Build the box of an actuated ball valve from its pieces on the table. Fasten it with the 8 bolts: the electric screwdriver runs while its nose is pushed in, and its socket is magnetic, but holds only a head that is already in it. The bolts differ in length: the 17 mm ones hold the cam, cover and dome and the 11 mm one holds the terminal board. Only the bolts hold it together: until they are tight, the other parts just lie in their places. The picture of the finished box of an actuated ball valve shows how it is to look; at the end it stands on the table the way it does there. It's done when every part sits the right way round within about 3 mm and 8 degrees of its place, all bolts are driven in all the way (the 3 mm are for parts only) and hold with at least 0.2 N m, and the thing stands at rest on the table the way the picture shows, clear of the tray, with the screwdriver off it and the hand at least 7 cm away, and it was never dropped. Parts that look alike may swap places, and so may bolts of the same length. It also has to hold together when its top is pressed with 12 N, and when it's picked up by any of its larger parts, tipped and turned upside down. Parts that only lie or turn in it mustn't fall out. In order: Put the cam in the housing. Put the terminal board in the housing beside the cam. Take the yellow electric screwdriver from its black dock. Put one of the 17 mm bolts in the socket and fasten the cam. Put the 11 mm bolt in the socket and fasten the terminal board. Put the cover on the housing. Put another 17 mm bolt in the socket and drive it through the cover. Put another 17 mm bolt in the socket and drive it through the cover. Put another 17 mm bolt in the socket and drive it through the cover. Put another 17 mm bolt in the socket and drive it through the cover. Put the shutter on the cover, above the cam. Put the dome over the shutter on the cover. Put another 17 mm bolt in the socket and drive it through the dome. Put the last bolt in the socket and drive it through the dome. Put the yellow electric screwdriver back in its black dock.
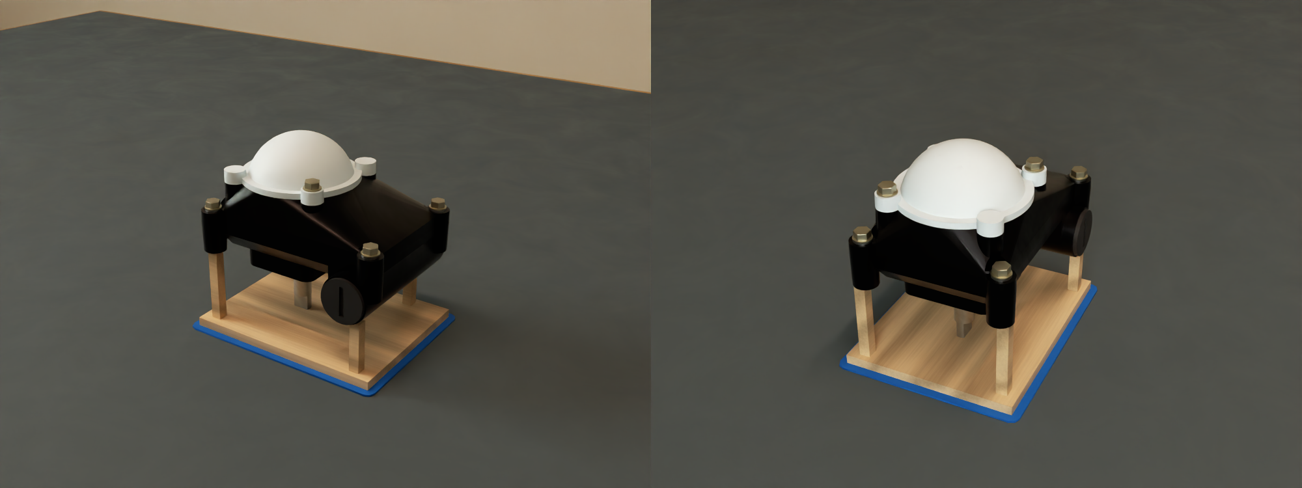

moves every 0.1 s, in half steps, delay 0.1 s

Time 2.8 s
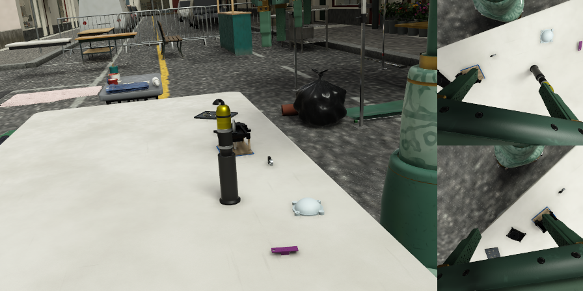C518 R561521589500600500462500408110e632468573 L531525509500600500462500408110e589468466

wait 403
B500499502
B502494510
B504485523
B507476536
B510468548
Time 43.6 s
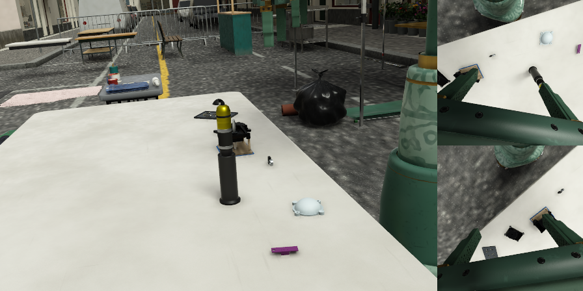C518 R558521590500600501466501406110e631468576 L532525508500600500466500406110e591468468

B512462559
B514457567
B516455571
B516454572
B515454570
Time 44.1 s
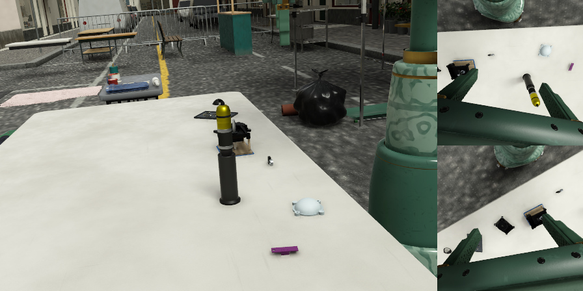C518 R543521594500600500490500401110e617468596 L537525508500600500490500401110e603468482

R500500500 L500500500 B514457566
B512463558
B510469548
B507477535
B504486521
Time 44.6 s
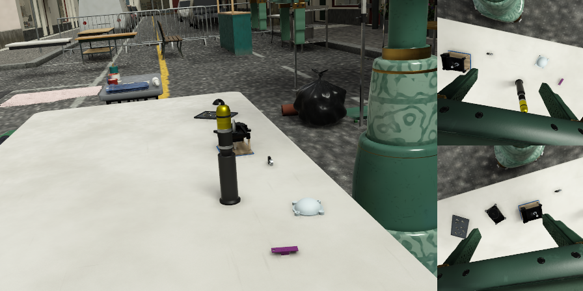C518 R528522594500600500512500401110e599468613 L541525509500600500512500401110e613468499

hold
hold
hold
hold
hold
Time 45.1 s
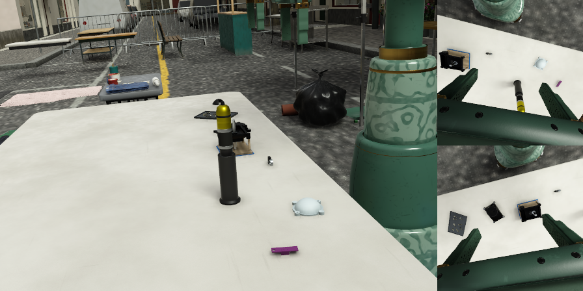C518 R527521593500600500514500401110e596468616 L542525509500600500514500401110e614468502

hold
hold
hold
hold
hold
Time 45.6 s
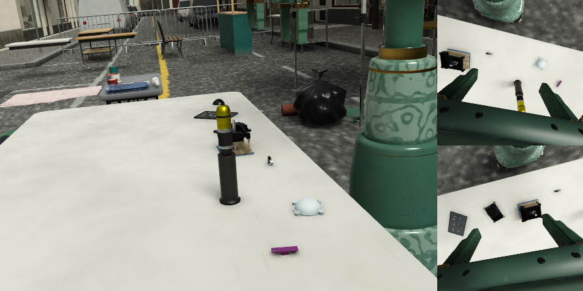C518 R527521594500600500514500401110e596468616 L542525509500600500514500401110e614468502

hold
hold
hold
hold
hold
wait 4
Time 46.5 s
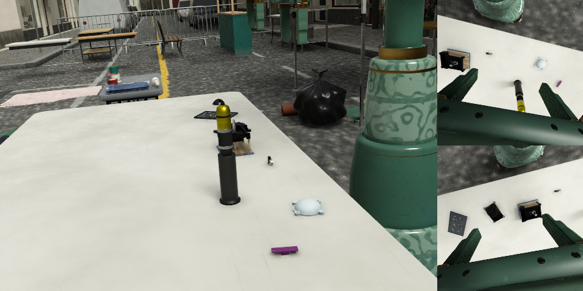C518 R527521594500600500514500401110e596468616 L542525509500600500514500401110e614468502

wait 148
R497498496
R490492484498496504500e489498503
R478486464494492508500e479496510
R467478445491488509500e466492514
R464472430488484510500e453488517
R466470422487482511500e445484524
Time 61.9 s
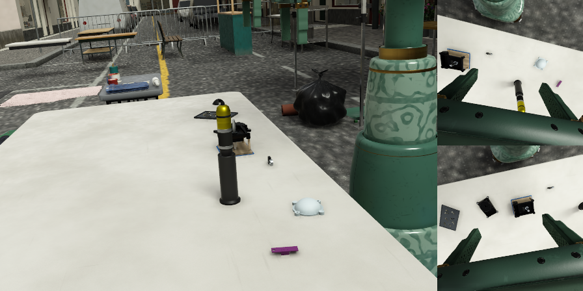C518 R523519586495600496520497402110e591467617 L542525509500600500514500401110e614468502

R473474421488480510500e438478529
R485482429490480506500e433472531
R493492447495482502500e431466534
R499504470499486497500e432460537
R502514496501490494500e435456539
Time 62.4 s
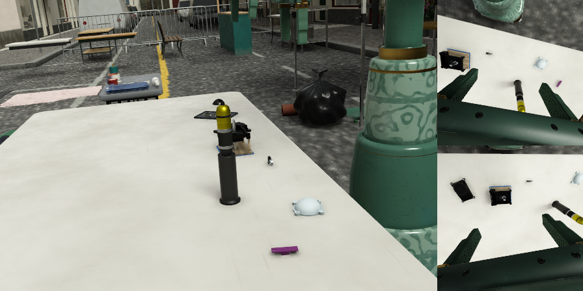C518 R516513567490599487537492408110e574460624 L542525509500600500514500401110e614468502

R501522521505496491500e439454541
R500526540509502491500e447454538
R497524555511508492500e455456535
R492520559511510492500e464460531
R490516558510510494500e471466526
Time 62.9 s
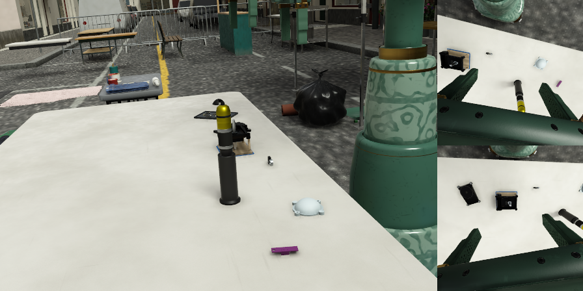C518 R516519573496600494538496408110e559448634 L542525509500600500514500401110e614468502

R492512546507510495500e481474519
R494506529
R498502513501502498500
hold
hold
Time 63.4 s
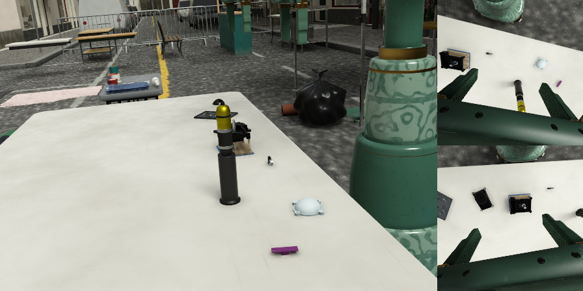C518 R514522583500600500532500405110e555442639 L542525509500600500514500401110e614468502

hold
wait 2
L497498501
L485494503500500504500e489496486
L470488507503502508500e481492468
L457484509505502512500e469488450
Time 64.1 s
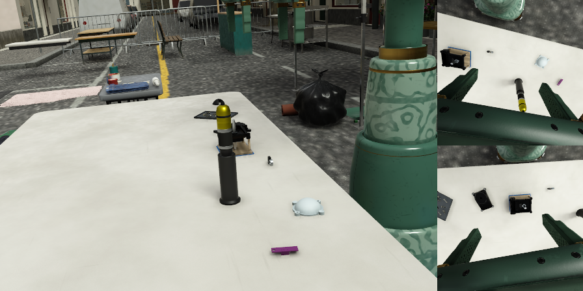C518 R514522583500600500532500405110e555442638 L539524510498600500514500401110e613468501

L451482508505500512500e461480435
R500498500 L454484501506498510500e454468423
L464490486506494505500e453456411
L478496464506488501500e454446405
L492502437505480496500e461436401
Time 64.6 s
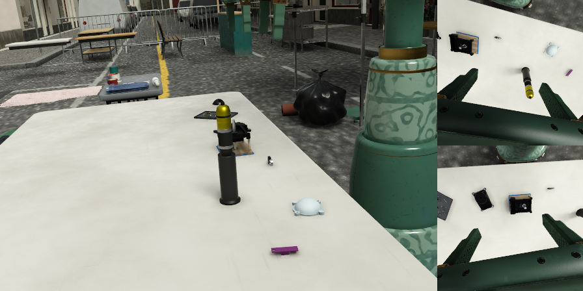C518 R514522583500600500532500405110e555442639 L528521509490599504516506401110e601461483

L504504414502472492500e470428401
L515504393501464489500e479424409
L521502380501456489500e491424417
L524498378498454490500e499428428
L527496386497458492500e505436442
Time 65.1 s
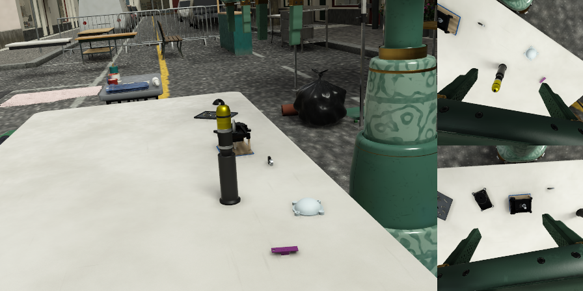C518 R514522583500600500532500405110e555442639 L530522482497600502547504412110e594442458

L526492405498464495500e509448455
L520492430497472496500e509464469
L513496462498484499500
L505498487500494500500
hold
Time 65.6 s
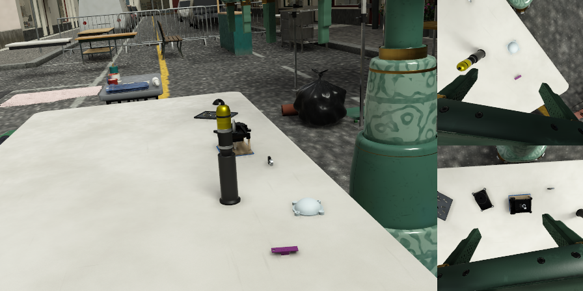C518 R514522583500600500532500405110e555443639 L535521463500600500568500427110e596430447

hold
hold
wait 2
R502506501 L502504501
R502516501e501518498 L502514501e502518501
R500526500e503534499 L500526500e504536502
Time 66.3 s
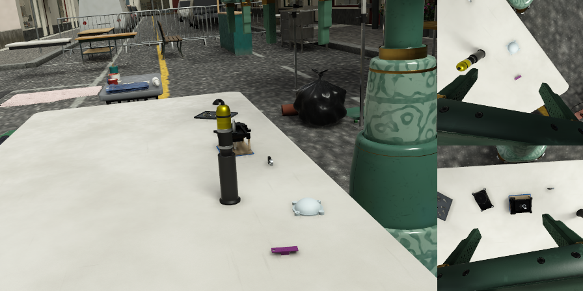C518 R514523583500600500532500405110e555443638 L535522463500600500568500427110e597430447

R500536500e504546500 L500538500e504548502
R500544500e505554498 L500546500e504554502
R500554500e505564498 L502554501e504562502
R502562501e504572500 L502560501e504570500
R500564500e501578503 L500564500e504576497
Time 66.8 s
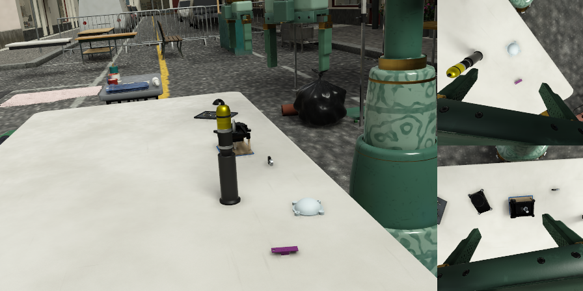C518 R514536583500600500532500405110e557456638 L535535463500600501568500427110e598444448

R500568500e497586505 L500568500e502580492
R501570498e493592510 L500570500e502584487
R501570498e489598517 L500568500e501586480
R500566500e485602521 L500566500e500588473
R500562500503500499500e480606526 L500562500e501588467
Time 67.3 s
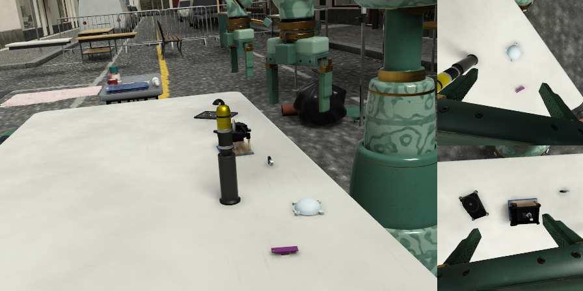C518 R514555584500600499532499405110e560473634 L536554463500600501568501427110e599462452

R499556497e476606530 L499556502e500584460
R499548497e474604534 L500548500499500497500e500580455
R496538498e473598536 L498538499e501572454
R496528498e474586534 L497528501e501562454
R498516499e475572532 L498516499e500548455
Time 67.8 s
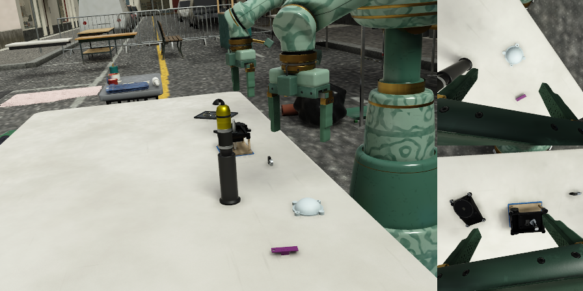C518 R514568584499600499532499405110e562487633 L536567463500600501568501427110e600477454

Re478554529 Le501534462
Re482538522 L499500502e499522470
Re486522513
hold
hold
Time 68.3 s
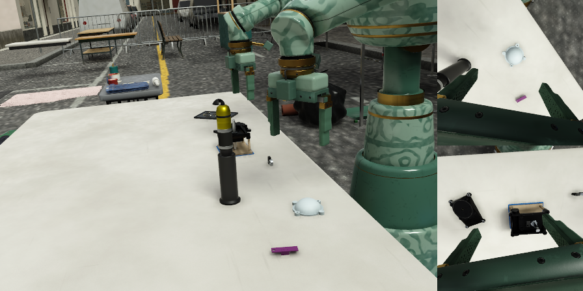C518 R514569583500600500532500405110e559496638 L535568463500600500568500427110e600484448

hold
hold
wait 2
L502498501
Re497510505 Le502504492
hold
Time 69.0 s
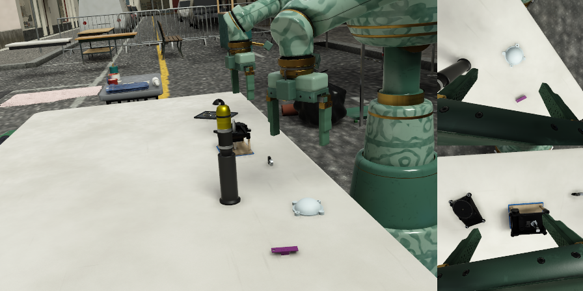C518 R514569583500600500532500405110e559496637 L535568463500600500568500427110e600484448

Re496516507 Le503510490
Re495518509 L498498499
Re495520509
R500496500e494518508 Le502512487
Re493520510 Le502514487
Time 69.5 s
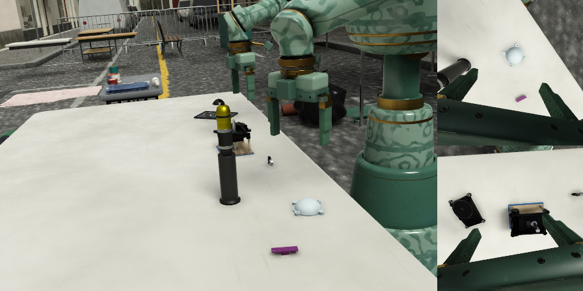C518 R514569583500600500532500405110e558501640 L535568463500600500568500427110e601486446

Re491524509 Le502516487
Re491524509 L500498500e503518486
Re488526510 Le502520487
Re488526510 Le503520486
Re486528509 Le503520486
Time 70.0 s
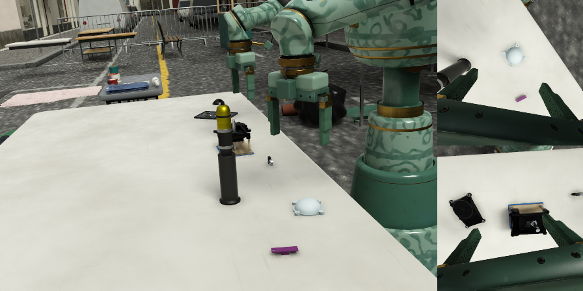C518 R514569583500600500532500405110e556507643 L535568463500600500568500427110e601491442

Re486528509 Le501520485
Re484528510 Le500522487
Re482528509 L500498500e500524487
Re480528508 Le500524487
Re480528508 Le500524487
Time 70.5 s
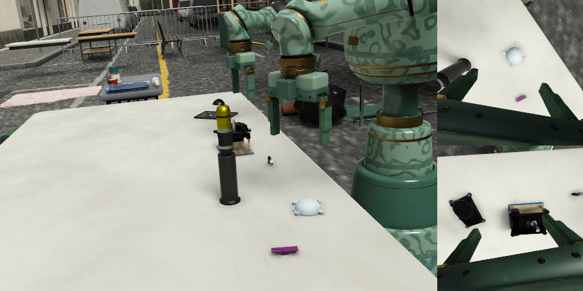C518 R514569583499600500532500405110e552515646 L535568463500600500568500427110e602497438

R500498500e478526509 Le500524487
Re478524509 Le499524488
Re476524508 Le499526488
Re476522508 Le497524487
Re474522507 Le497524487
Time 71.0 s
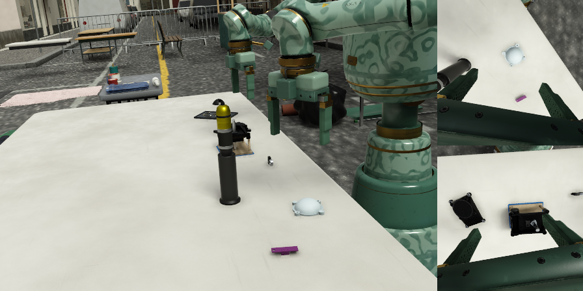C518 R514569583499600500532500405110e546522648 L535568463500600500568500427110e602504435

Re474520507 Le497526489
Re474518507 Le497526489
Re474516507 Le497524489
Re475514505 Le496524491
Re475512505 Le497522492
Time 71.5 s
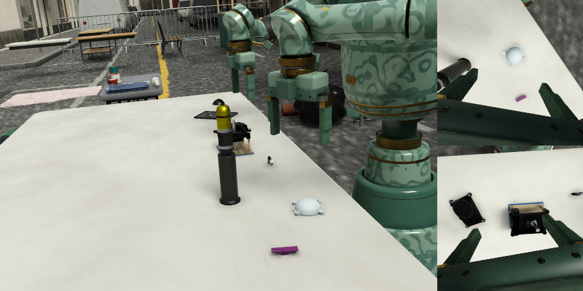C518 R514569583499600500532500405110e539528650 L535568463500600500568500427110e601510432

Re476510503 Le496522494
R502502501e478510504 Le496522494
Re479508502 Le496520494
Re481508502 L502502501
Re481508502
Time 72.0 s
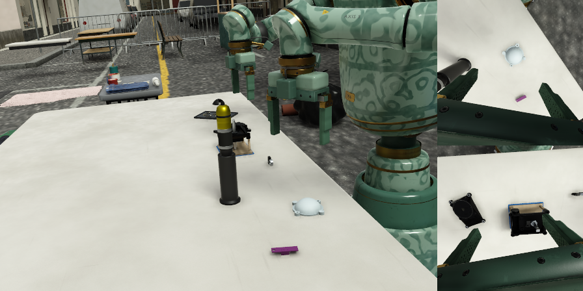C518 R514569583500600500532500405110e533531652 L535568463500600500568500427110e600516430

hold
Re486504502 Le497514496
R500500500 L500500500
R500504500e487506500 Le496514495
hold
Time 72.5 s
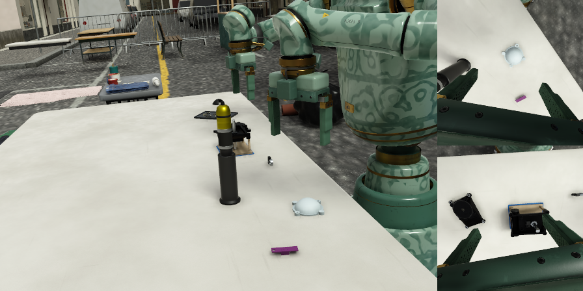C518 R514570583500600500532500405110e529532652 L536568463500600500568500427110e599520429

hold
Le498508499
L502502501
hold
hold
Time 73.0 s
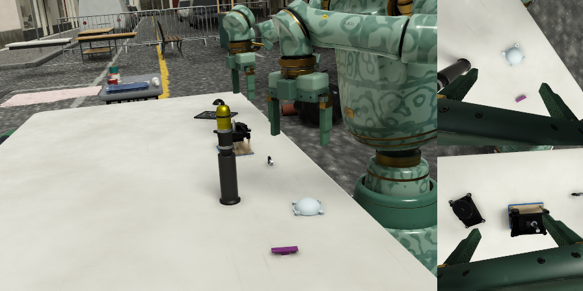C518 R514570583500600500532500405110e527533652 L536568463500600500568500427110e598522428

hold
hold
hold
hold
hold
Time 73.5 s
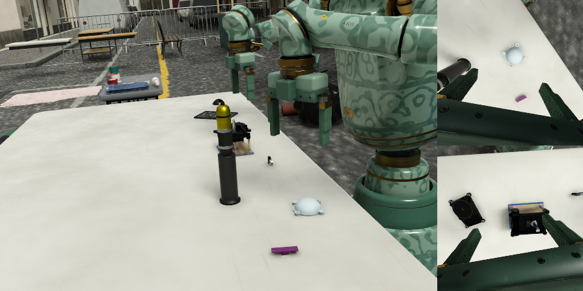C518 R514570583500600500532500405110e527533652 L535568463500600500568500427110e598522428

hold
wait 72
R502500501500500500497
R503502495
R505504487500500500490
R507506470
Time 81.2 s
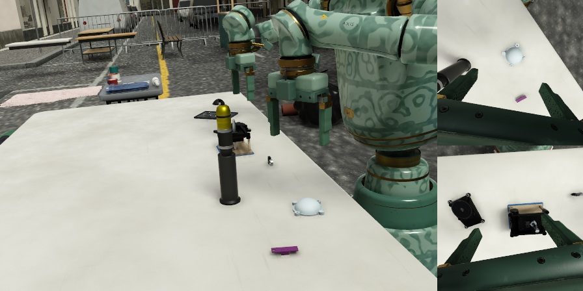C518 R514570582500600500532500405097e527533652 L535568463500600500568500427110e598522428

R508508454500498500479
R510506436e484510440
R514504420500498500473
R516502407500496500500
R519498402499494502471e488500406
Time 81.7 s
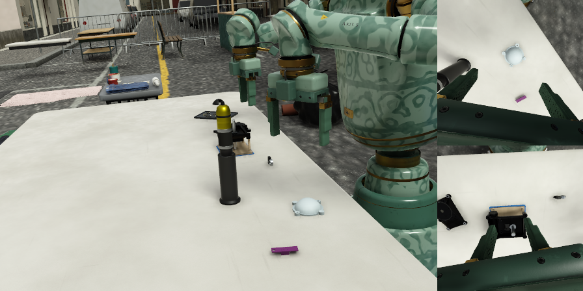C518 R517572566500600501533501406049e523534638 L535568463500600500568500427110e598522428

R519500397499494502500
R517506396497494501500e505508399
R518520399497494501500
R522540405497494501500e529536409
R521556423497494501500
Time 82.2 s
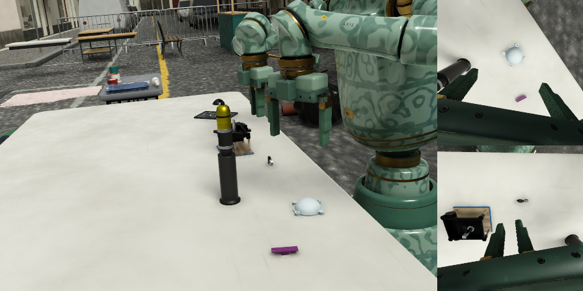C518 R522575538500600501539501408020e523535611 L535568463500600500568500427110e598523428

R515566449497496501500
R509566473e532554476
R505560491499498502500
R503546499
R500532500
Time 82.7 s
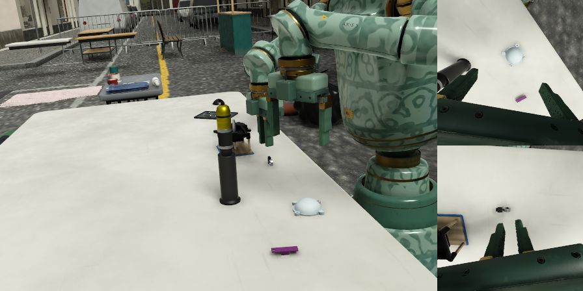C518 R525592528500600501541501409020e532548599 L535568463500600500568500427110e598523428

R500518500
hold
R502500501
R501500503
hold
